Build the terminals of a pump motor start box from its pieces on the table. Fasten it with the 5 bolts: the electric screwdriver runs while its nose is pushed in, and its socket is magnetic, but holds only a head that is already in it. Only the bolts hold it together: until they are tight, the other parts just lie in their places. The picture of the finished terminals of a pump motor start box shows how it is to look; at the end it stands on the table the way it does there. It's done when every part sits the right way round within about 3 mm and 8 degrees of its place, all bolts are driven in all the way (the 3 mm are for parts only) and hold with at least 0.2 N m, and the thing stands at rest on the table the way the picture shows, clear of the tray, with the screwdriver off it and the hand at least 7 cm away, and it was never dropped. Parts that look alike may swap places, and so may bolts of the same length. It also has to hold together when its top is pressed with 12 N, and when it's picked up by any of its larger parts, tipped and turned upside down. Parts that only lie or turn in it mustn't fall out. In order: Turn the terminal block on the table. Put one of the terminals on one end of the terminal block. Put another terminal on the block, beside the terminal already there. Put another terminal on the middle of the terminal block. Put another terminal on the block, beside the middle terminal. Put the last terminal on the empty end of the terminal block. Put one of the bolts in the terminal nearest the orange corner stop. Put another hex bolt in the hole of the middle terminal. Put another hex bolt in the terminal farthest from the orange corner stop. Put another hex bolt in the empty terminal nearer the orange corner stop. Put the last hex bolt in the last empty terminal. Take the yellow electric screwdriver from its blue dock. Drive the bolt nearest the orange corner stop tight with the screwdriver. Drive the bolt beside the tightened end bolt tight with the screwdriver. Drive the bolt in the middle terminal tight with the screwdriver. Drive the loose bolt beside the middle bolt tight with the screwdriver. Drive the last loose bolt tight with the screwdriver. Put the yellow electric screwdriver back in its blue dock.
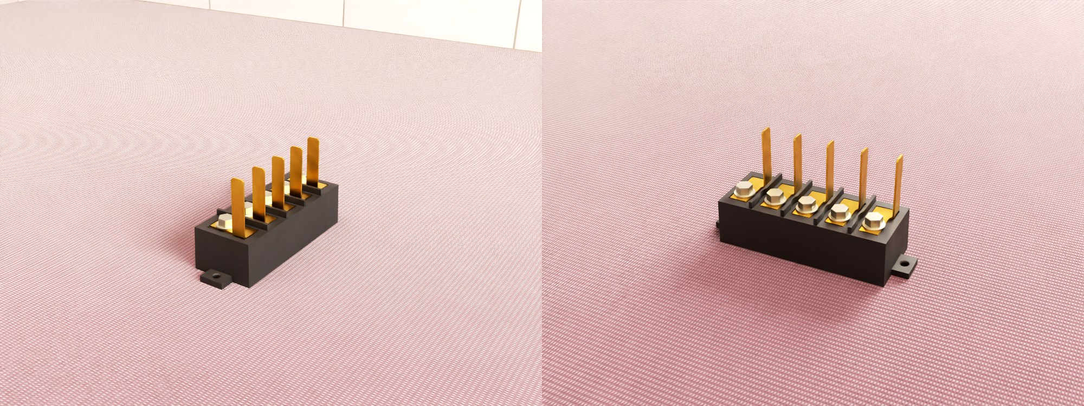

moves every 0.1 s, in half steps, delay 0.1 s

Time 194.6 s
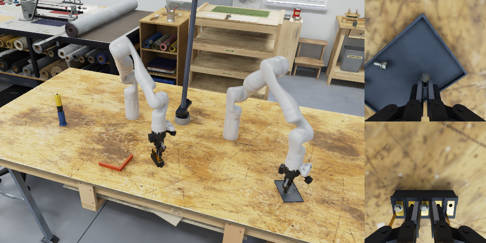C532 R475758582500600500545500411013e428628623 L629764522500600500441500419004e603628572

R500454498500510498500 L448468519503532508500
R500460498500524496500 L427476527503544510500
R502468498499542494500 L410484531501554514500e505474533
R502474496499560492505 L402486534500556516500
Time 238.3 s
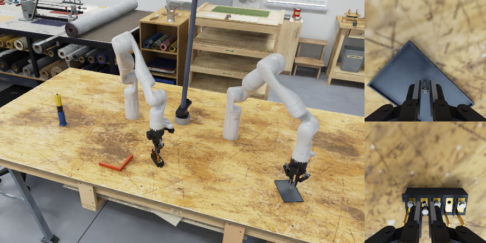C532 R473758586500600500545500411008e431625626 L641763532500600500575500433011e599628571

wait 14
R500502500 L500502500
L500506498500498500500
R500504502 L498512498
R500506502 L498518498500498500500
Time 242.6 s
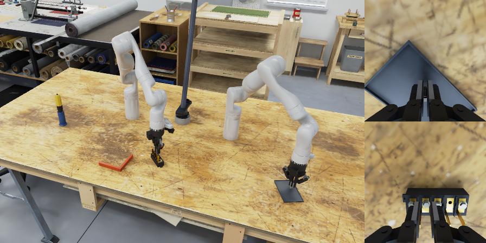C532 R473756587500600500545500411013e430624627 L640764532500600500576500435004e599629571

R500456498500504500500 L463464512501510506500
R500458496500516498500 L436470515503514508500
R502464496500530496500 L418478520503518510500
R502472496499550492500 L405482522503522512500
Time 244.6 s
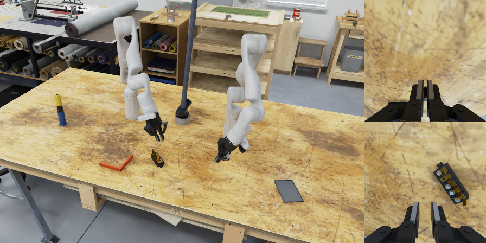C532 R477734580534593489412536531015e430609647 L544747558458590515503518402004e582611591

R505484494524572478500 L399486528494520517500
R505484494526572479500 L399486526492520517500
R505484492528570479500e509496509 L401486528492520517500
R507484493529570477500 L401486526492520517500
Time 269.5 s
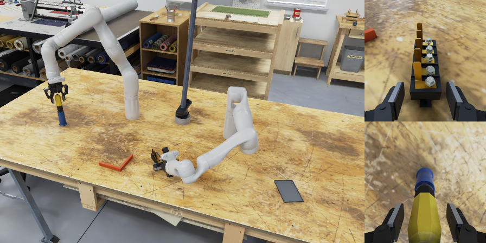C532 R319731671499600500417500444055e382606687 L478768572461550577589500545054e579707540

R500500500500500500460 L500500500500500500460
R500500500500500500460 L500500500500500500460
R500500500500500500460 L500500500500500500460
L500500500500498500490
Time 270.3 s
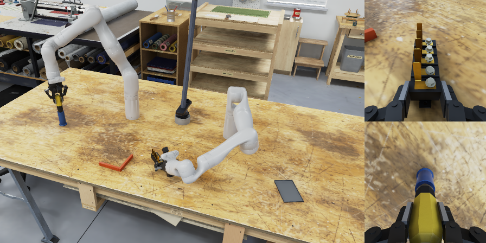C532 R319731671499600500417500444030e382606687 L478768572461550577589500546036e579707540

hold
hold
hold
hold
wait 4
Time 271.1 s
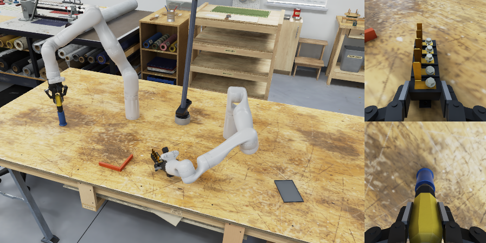C532 R319731671499600500417500444030e382606687 L478768572461550577589500546036e579707540

hold
hold
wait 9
R500498500
R500492500
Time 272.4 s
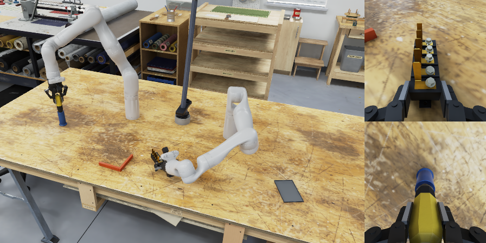C532 R319731671499600500417500444030e382606687 L478768572461550577589500546036e579707540

R500478500
R500458500
R500438500
R502426500
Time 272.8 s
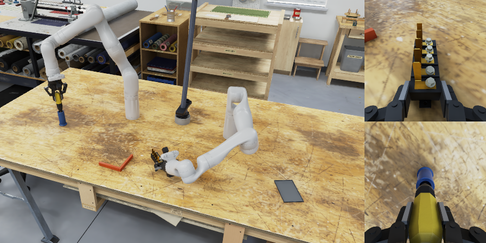C532 R319723671499600500417500444030e386604688 L478768572461550577589500546036e579707540

R500420500
R500420500
R506426497500498500500
R515434491500496500500
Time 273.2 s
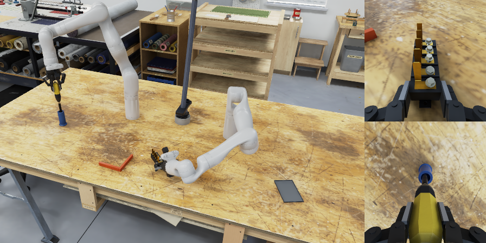C532 R320707671499600500418499443030e392601690 L478768572461550577589500546036e579707540

R534452481500490500500
R557472472500484500500
R576490464500478498500
R583498456500476500500
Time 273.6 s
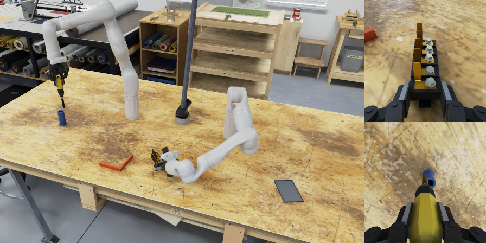C532 R331700665499600500424500434030e402599692 L478768572461550577589500546036e579707540

R589500453500476500500
R596502450500474500500
R596500450500474498500
R595498452500474498500
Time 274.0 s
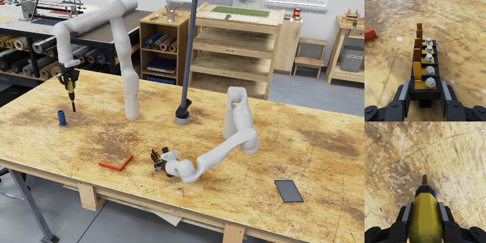C532 R351701655499600500438500422030e414596695 L478768572461550577589500546036e579707540

R594500451500474498500
R594504451500474500500
R592506451500474500500
R589502453498474500500
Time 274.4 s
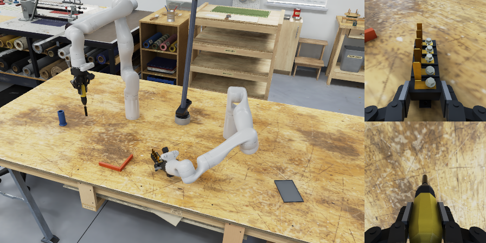C532 R370702644499600501454500411030e422596698 L478768572461550577589500546036e579707540

R589502453498474498500
R591500453500476498500
R591500453500476498500
R587500453500474500500
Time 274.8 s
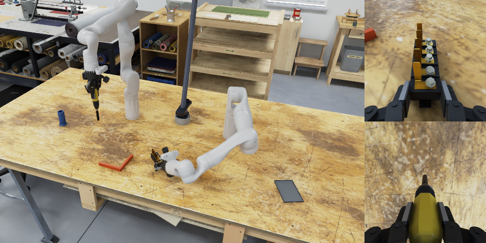C532 R390703634499600500471500404030e424596699 L478768572461550577589500546036e579707540

R588500451498474500500
R592502451498474498500
R594502451500474498500
R595502454500474500500
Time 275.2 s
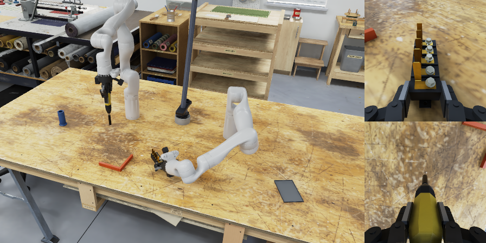C532 R409703624500600500490500400030e422596696 L478768572461550577589500546036e579707540

R595502456500474500500
R593502455498474498500
R591504455500474498500
R589504453498474500500
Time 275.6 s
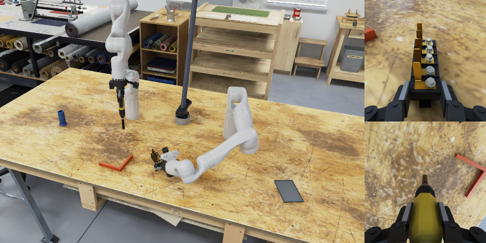C532 R429704614500600500509500400030e417597687 L478768572461550577589500546036e579707540

R589504453500474500500
R589502455500474498500
R589500455500476498500
R591498453498476500500e502522422
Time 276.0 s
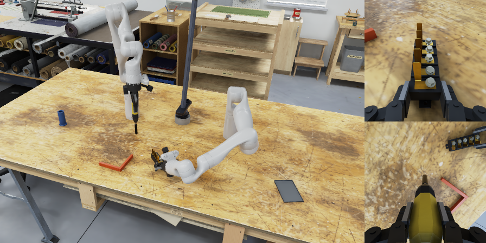C532 R448705604500600500528500404030e416600671 L478768572461550577589500546036e579707540

R589502455498476500500
R581510458498476500500
R562522468500482498500
R540530480500488498500
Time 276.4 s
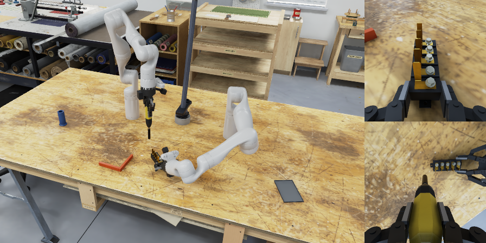C532 R465707596499600500543500410030e418606655 L478768572461550577589500546036e579707540

R521538488
R509546495498498500500
R502546498
R500540502
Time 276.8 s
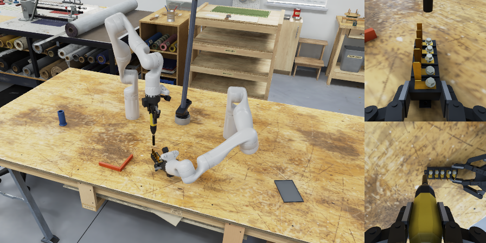C532 R468717594500600500545500411030e420608649 L478768572461550577589500546036e579707540

R500526500
R500516500
R500506500
hold
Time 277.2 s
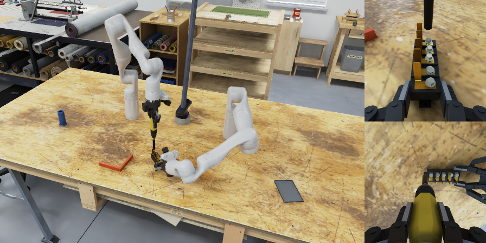C532 R468721594500600500545500411030e420609648 L478768572461550577589500546036e579707540

hold
hold
hold
hold
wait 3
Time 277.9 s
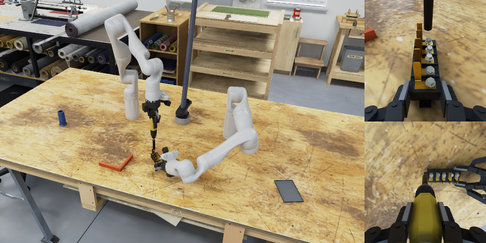C532 R468722594500600500545500411030e420609648 L478768572461550577589500546036e579707540

hold
hold
hold
hold
hold
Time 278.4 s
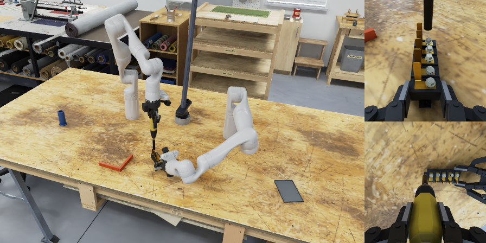C532 R468722594500600500545500411030e420609648 L478768572461550577589500546036e579707540

hold
hold
hold
hold
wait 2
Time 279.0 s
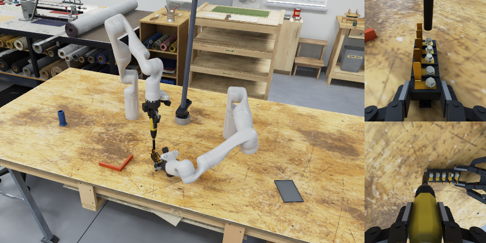C532 R468722594500600500545500411030e420609648 L478768572461550577589500546036e579707540

hold
hold
hold
hold
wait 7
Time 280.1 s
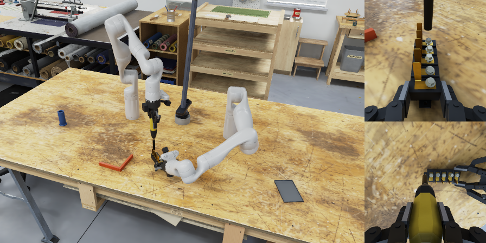C532 R468722594500600500545500411030e420609648 L478768572461550577589500546036e579707540

hold
hold
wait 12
R500498498
R502498496
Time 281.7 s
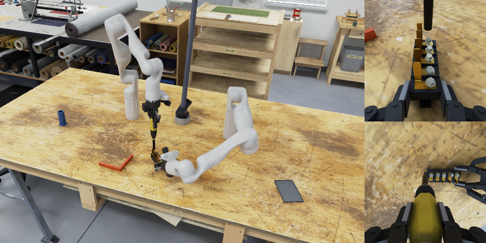C532 R468722594500600500545500411030e420609648 L478768572461550577589500546036e579707540

R505500494
R507500489
R510500485
R509502487
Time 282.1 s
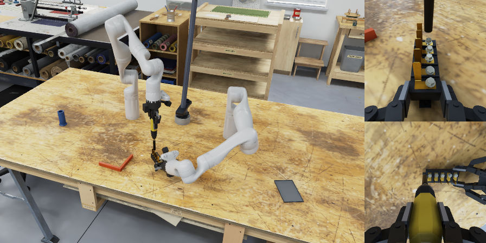C532 R469722592500600500545500411030e421610645 L478768572461550577589500546036e579707540

R507504491
R503504494
R500504496
R500506500
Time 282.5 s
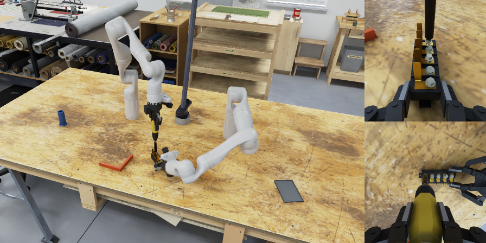C532 R470723591500600500545500411030e421611644 L478768572461550577589500546036e579707540

R498506500
R498504500500500498500
R498504500
R500506500
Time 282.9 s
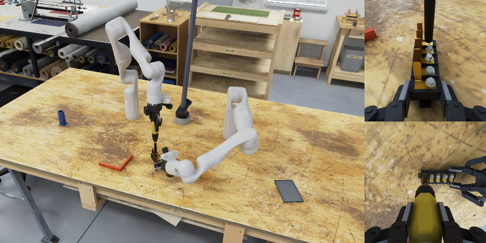C532 R470724590501600500545499411030e421612643 L478768572461550577589500546036e579707540

R500510500
R500512500
R498512500
hold
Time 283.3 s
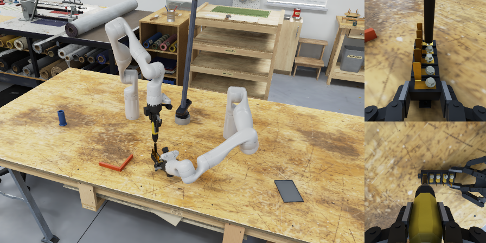C532 R470725590500600500545499411030e421612643 L478768572461550577589500546036e579707540

R500512502
hold
R500512502
R498510500
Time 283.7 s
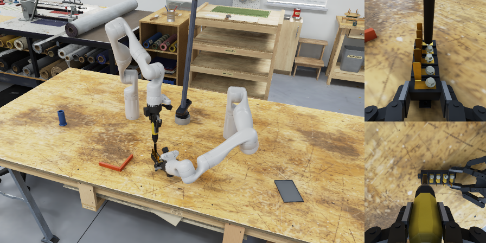C532 R470725590500600500545499411030e421612643 L478768572461550577589500546036e579707540

hold
hold
R500510502
hold
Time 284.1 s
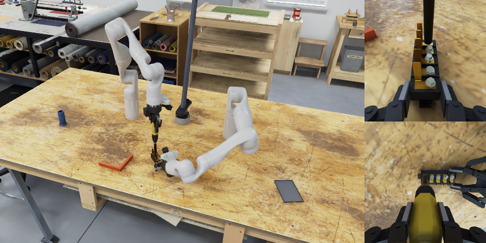C532 R470726590501600500545500411030e421612642 L478768572461550577589500546036e579707540

R500510500
R500512500
hold
R498512502
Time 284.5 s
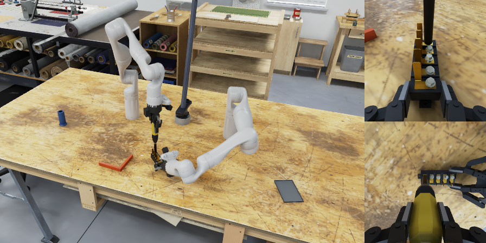C532 R470726590500600500545500411030e421612642 L478768572461550577589500546036e579707540

hold
hold
hold
R500512500
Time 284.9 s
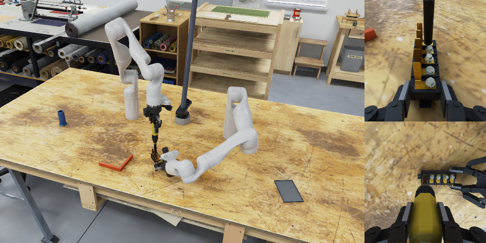C532 R470726590501600500545499411030e421612642 L478768572461550577589500546036e579707540

hold
hold
R500510502
hold
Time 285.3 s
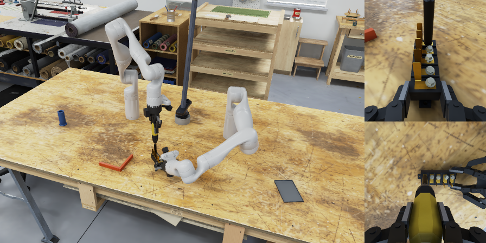C532 R470726590501600500545500411030e421612642 L478768572461550577589500546036e579707540

hold
hold
hold
hold
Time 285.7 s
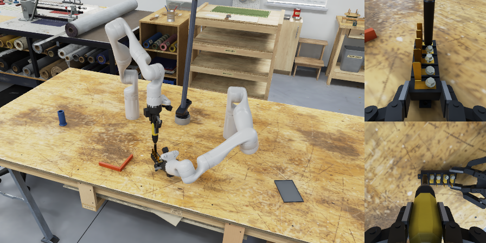C532 R470727590501600499546499411030e421612642 L478768572461550577589500546036e579707540

hold
hold
hold
hold
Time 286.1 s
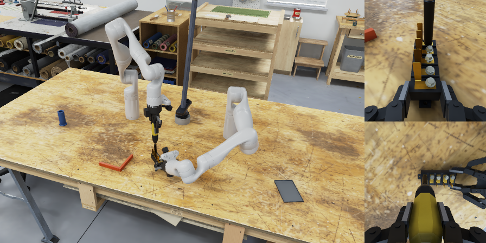C532 R470726590501600500545499411030e421612642 L478768572461550577589500546036e579707540

R500508500
R500506500
R500500500
R500492500
R500486500
R500482500
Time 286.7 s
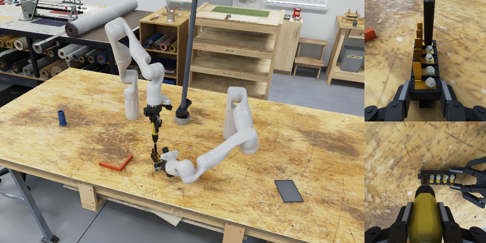C532 R470725590501600500545499411030e421612643 L478768572461550577589500545036e579707540

R500476500
R498478500 L500500498
R500482502
hold
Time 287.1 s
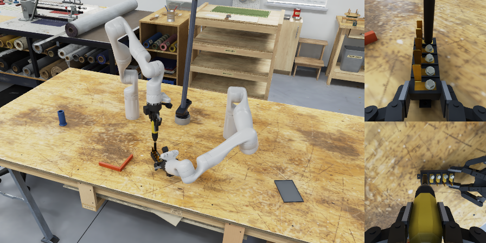C532 R469723590501600500545499411030e421611644 L477767572461549578589499545036e579707540

hold
hold
hold
R500488500
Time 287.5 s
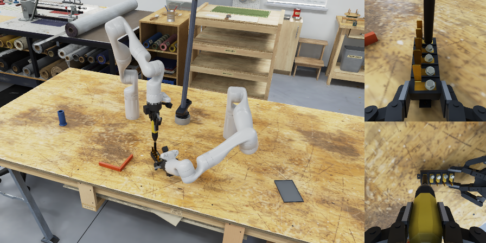C532 R470723590500600500545499411030e421611644 L477767572461549578589500545036e578707540

hold
hold
hold
hold
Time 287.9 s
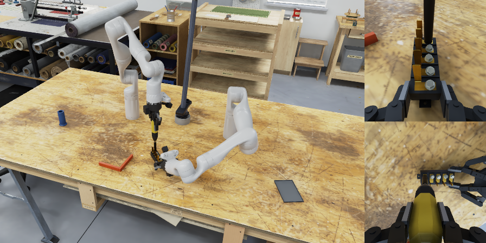C532 R469723590501600500545499411030e421611644 L477766572461549578589499545036e578707540

hold
hold
hold
hold
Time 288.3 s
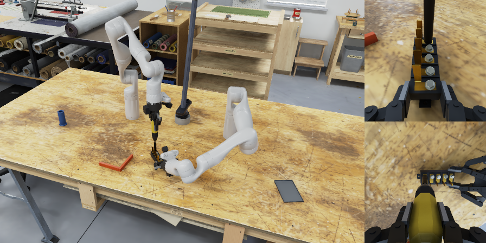C532 R469723590501600500545499411030e421611644 L477766572461549578589500545036e578707540

hold
hold
hold
hold
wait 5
